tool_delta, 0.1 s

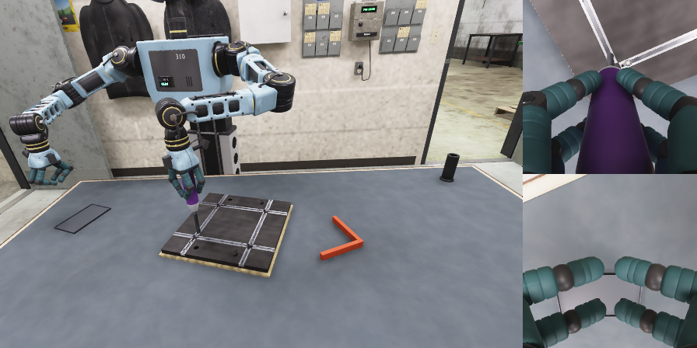R -743 442 838, 0 100 0, 35 0 94, 6, tips 19 -11 109, 19 11 109, -19 11 109, -19 -11 109. L -218 383 655, 3 100 2, 75 -1 -66, 10, tips 21 12 130, 19 -14 130, -19 -8 128, -19 9 129. Base. Camera 548, -2 46 89, 100 5 0

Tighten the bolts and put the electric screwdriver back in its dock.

R500500500500500500501t500500500i500500500m500500500r500500500 L500500503500500500490t498489495i500519491m500513493r500486493 B500500500
